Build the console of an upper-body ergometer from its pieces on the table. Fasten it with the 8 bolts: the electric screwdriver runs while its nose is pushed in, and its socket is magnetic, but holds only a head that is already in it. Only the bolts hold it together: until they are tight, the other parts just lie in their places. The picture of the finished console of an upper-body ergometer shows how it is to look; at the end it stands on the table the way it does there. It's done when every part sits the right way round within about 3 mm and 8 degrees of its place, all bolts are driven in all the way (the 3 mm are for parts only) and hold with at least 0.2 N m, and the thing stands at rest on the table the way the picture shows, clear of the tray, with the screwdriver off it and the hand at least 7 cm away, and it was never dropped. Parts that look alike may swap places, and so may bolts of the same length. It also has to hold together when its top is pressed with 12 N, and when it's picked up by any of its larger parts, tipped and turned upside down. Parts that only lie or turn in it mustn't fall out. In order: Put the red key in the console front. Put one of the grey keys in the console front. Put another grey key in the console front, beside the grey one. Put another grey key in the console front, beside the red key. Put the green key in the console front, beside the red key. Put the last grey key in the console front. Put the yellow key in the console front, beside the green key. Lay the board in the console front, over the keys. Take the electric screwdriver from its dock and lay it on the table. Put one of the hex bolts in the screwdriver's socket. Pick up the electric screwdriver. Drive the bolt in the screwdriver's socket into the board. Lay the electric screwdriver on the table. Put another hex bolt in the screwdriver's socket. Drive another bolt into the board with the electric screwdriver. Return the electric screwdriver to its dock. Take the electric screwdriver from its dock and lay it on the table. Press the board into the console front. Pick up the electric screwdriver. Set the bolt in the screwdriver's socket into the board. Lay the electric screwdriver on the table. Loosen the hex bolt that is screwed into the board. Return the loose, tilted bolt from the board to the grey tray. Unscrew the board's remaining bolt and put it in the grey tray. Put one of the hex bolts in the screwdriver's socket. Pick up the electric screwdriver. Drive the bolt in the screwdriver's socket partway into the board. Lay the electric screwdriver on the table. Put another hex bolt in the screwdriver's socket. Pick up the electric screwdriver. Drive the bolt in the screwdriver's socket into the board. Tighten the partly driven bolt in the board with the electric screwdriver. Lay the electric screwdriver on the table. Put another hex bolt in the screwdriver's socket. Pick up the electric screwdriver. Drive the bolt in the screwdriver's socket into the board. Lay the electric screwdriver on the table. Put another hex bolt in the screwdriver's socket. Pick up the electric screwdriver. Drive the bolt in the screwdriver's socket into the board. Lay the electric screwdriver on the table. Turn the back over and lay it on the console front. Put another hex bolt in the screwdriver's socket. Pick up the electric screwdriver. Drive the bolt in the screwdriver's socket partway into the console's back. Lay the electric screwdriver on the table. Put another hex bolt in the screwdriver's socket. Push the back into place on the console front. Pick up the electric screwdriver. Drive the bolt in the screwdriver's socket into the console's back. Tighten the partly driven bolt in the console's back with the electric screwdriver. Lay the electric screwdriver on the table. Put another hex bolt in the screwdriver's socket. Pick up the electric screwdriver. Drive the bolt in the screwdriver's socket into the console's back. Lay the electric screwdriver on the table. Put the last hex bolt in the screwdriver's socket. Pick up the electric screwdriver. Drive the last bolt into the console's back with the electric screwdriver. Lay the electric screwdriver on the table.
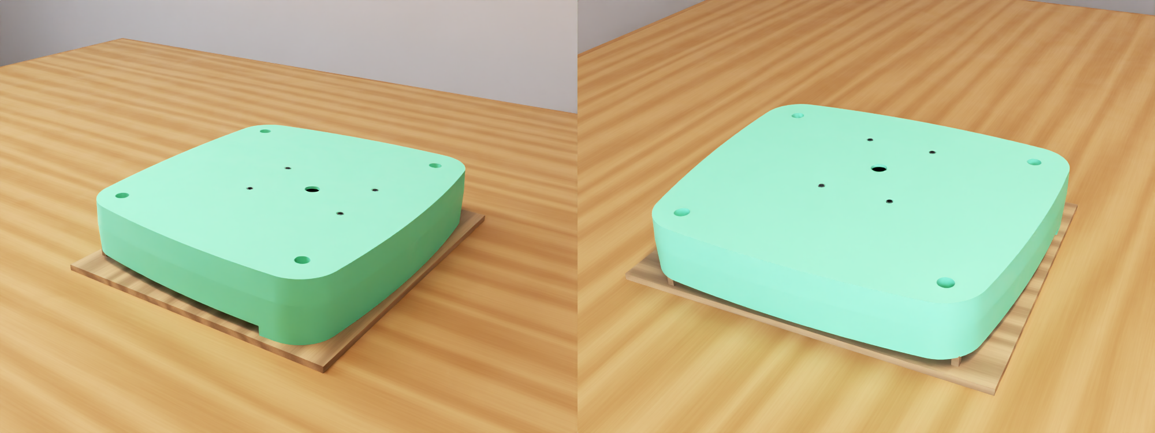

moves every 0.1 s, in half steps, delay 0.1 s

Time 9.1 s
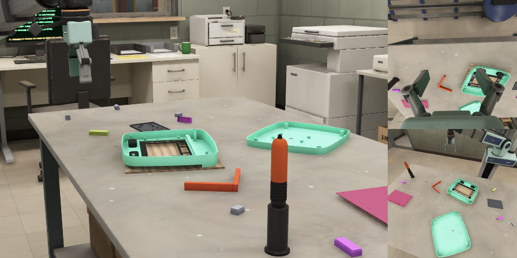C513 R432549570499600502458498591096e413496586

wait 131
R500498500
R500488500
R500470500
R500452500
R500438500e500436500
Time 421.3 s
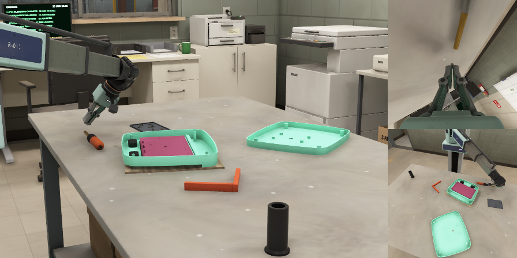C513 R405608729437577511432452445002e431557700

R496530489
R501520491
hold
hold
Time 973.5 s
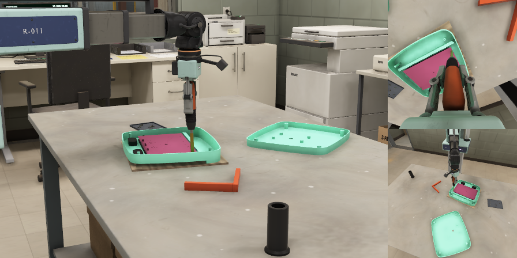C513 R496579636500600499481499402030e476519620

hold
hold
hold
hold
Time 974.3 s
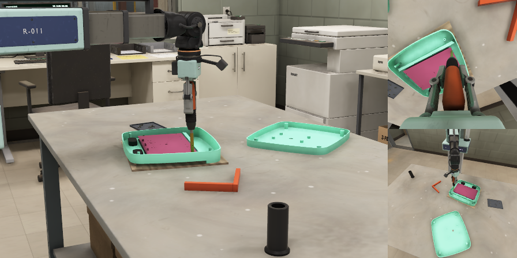C513 R496579636501600499481500402030e476519620

hold
hold
hold
hold
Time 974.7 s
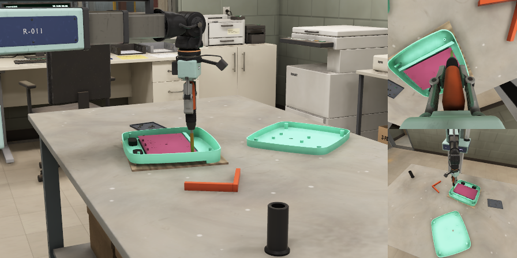C513 R496579636501600500481500402030e476519620

hold
R504502505500498500500
R505498507497498499500
R502496506
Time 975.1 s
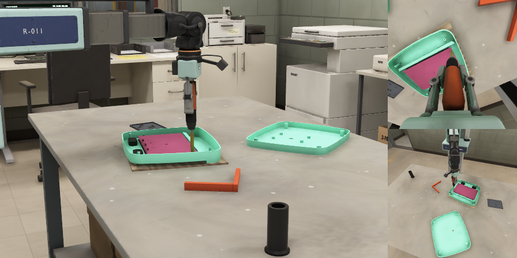C513 R496579636501600500481500402030e476519620

R504498505
hold
R503500503
hold
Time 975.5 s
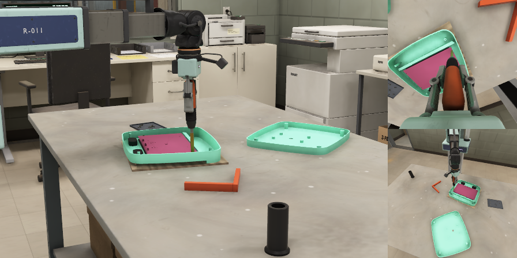C513 R496578637501600499482499402029e476518621

hold
hold
hold
hold
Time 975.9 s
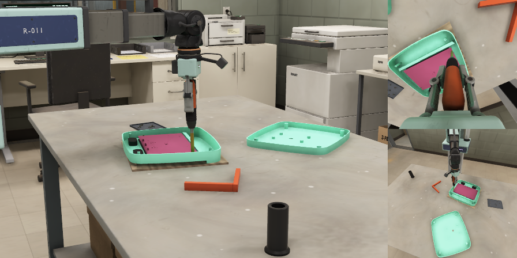C513 R496578637502600499482499402030e476518621

hold
hold
hold
hold
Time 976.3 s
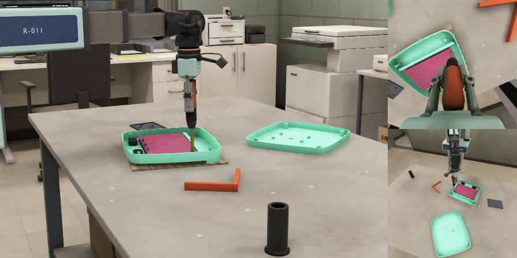C513 R496578637502600499482499402030e476518621

hold
hold
hold
R505500502
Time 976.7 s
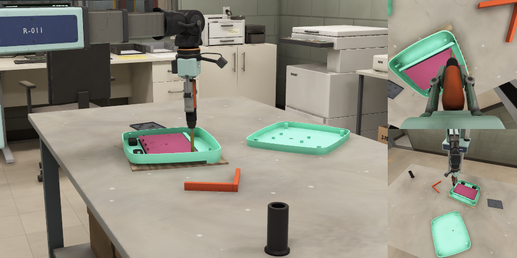C513 R497578637503600499482499402029e475518621

R510498503
R512496504
R510494503
hold
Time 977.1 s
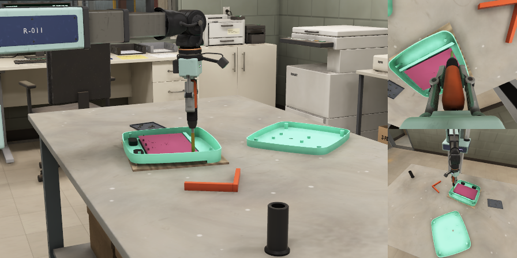C513 R498578637502600499482499402030e477518621

R499492503
R499490503
R498488501
hold
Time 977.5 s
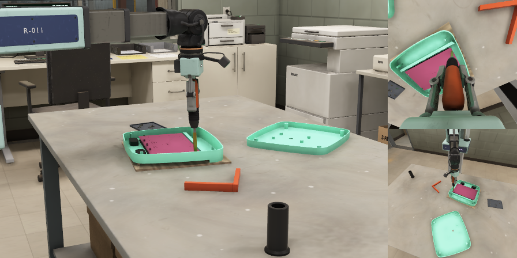C513 R498577637502600499482500402030e477518621

hold
hold
hold
hold
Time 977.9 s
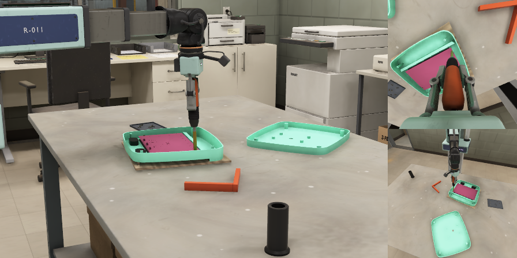C513 R498576637502600499482500402030e477517621

hold
hold
hold
hold
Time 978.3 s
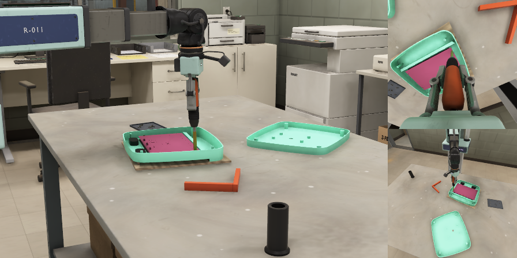C513 R498576637502600499482499402030e477517621

hold
hold
hold
hold
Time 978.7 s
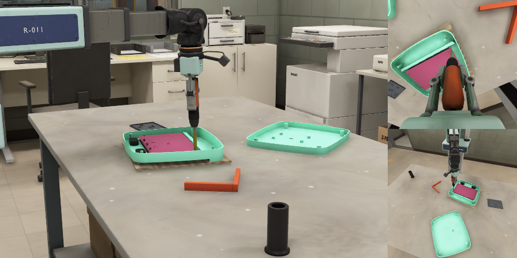C513 R498576637503600499482500402030e477517621

hold
hold
hold
hold
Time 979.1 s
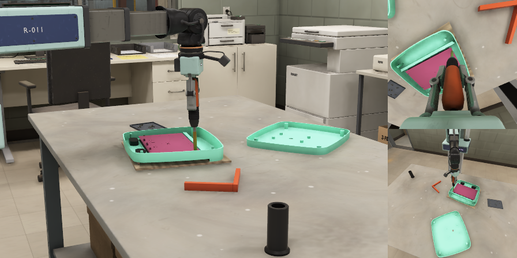C513 R498576637503600499482500402030e477517621

hold
hold
hold
hold
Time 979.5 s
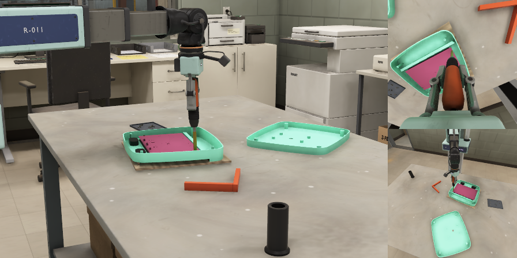C513 R498576637502600499482500402030e477517621

hold
hold
hold
hold
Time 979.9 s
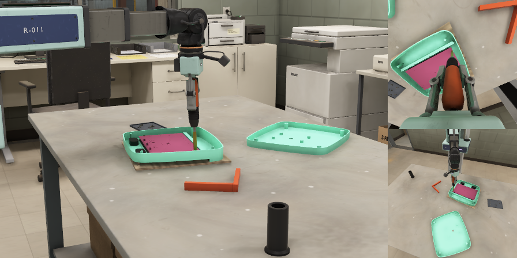C513 R498576637502600499482500402030e477517621

hold
hold
hold
hold
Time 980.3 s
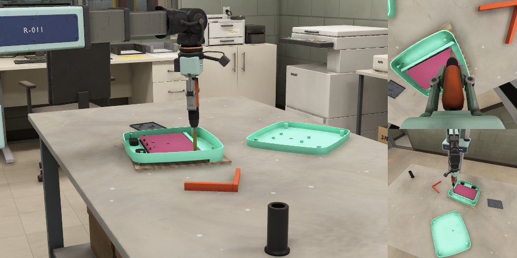C513 R498577637502600499482500402030e477517621

hold
hold
hold
hold
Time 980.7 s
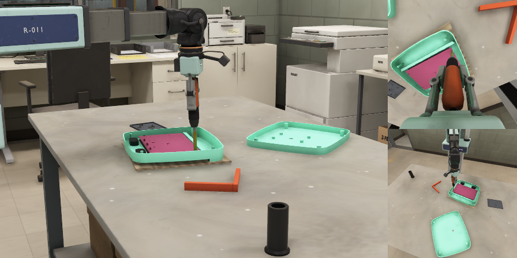C513 R498576637503600499482500402030e477517621

hold
hold
hold
hold
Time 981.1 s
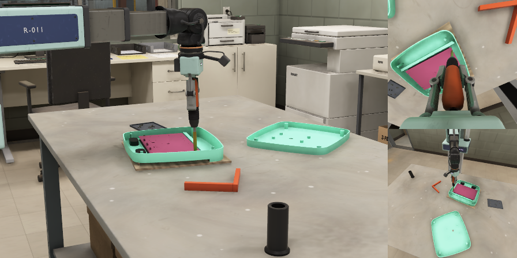C513 R498576637502600499482500402030e477517621

hold
hold
hold
hold
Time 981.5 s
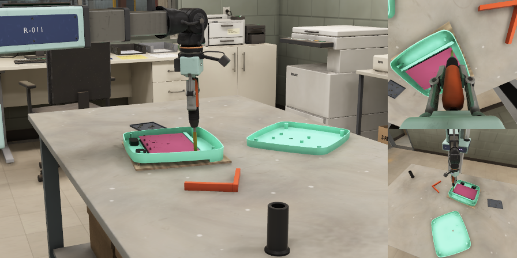C513 R498576637502600499482500402030e477517621

hold
hold
hold
hold
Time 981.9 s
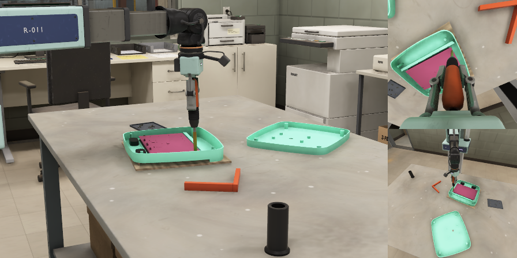C513 R498576637502600499482500402030e477517621

hold
hold
hold
hold
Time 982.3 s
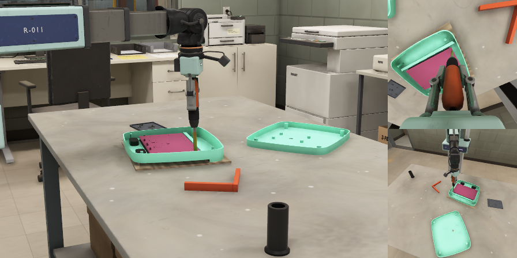C513 R498576637502600500482500402030e477517621

hold
hold
R500496500
hold
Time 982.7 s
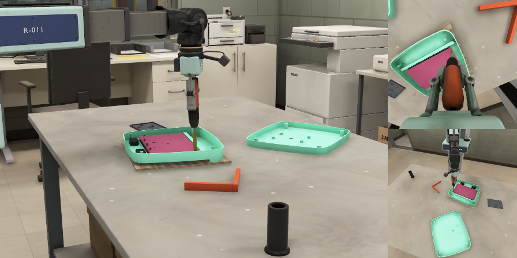C513 R498576637502600499482500402030e477517621

hold
hold
hold
hold
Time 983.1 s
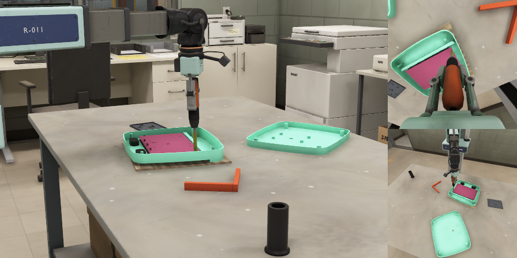C513 R498576637502600500482500402030e477517620

R500498500
R500496500
hold
hold
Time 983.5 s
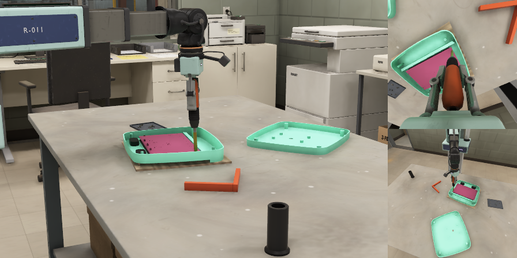C513 R498577637503600500482500402029e477517620

hold
hold
hold
hold
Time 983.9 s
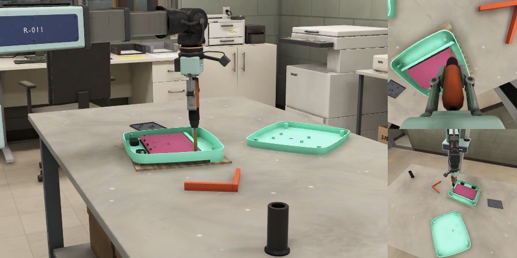C513 R498576637502600500482500402030e477517621

hold
hold
hold
hold
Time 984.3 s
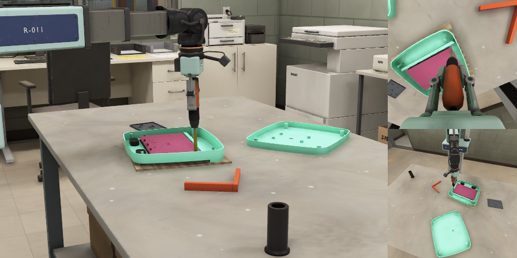C513 R498576637502600500482500402030e477517621

hold
hold
hold
hold
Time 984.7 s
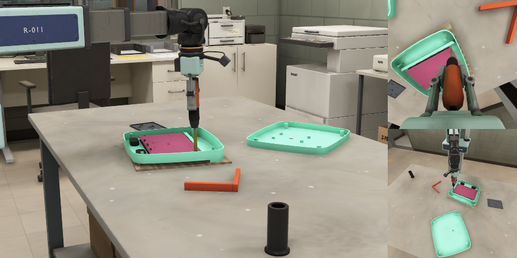C513 R498576637502600500482500402030e477517621

hold
hold
hold
hold
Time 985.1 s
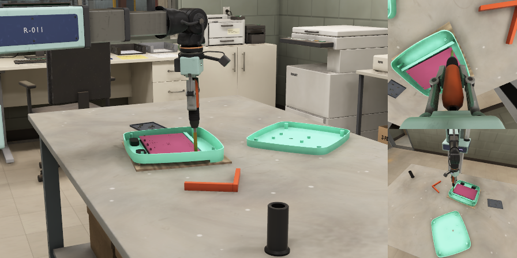C513 R498576637503600500482501402029e477517620

hold
hold
hold
hold
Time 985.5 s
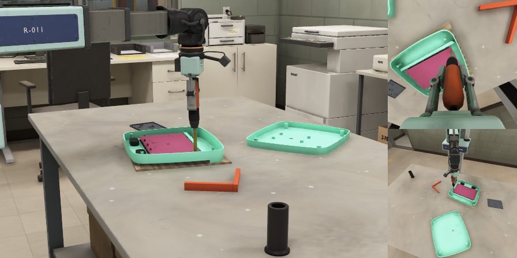C513 R498576637502600499482500402030e477517621

hold
hold
hold
hold
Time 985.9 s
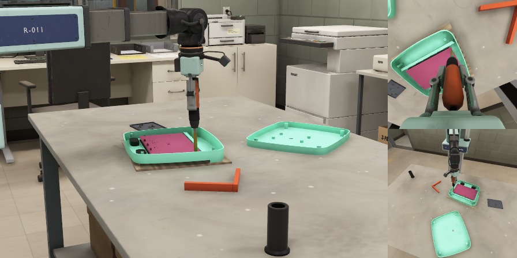C513 R498576637502600500482500402030e477517620

hold
hold
hold
hold
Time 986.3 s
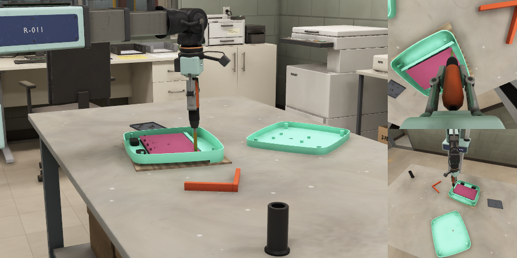C513 R498576637503600500482500402030e477517621

hold
hold
hold
hold
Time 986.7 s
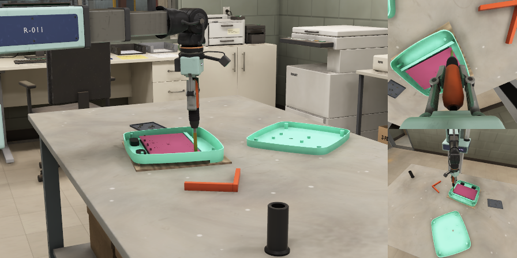C513 R498576637502600500482500402030e477517621

hold
hold
hold
hold
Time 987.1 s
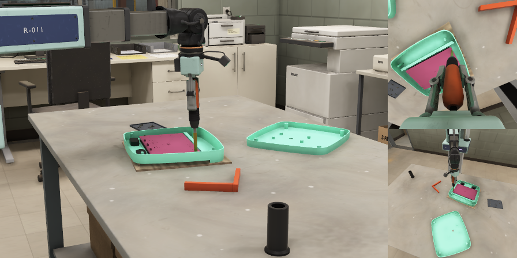C513 R498576637502600500482500402029e477517621

hold
hold
hold
R498498501
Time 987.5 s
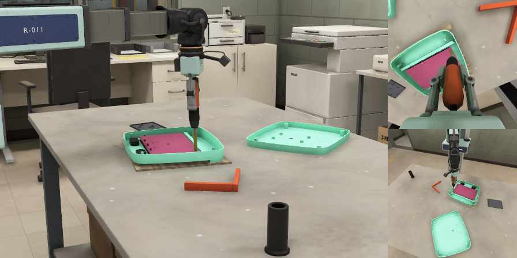C513 R498576637502600500482500402030e477517621

R498496501
hold
hold
hold
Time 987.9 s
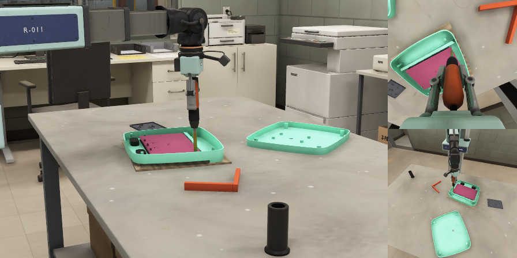C513 R498576637502600499482500402030e477517621

hold
R500498500
hold
hold
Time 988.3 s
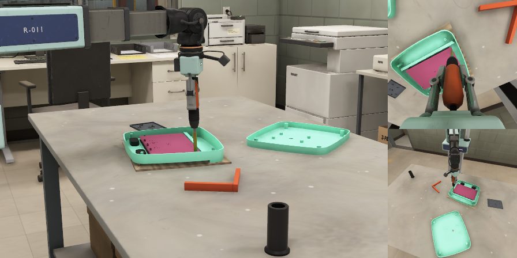C513 R498576637503600500482500402030e477517621

hold
hold
hold
hold
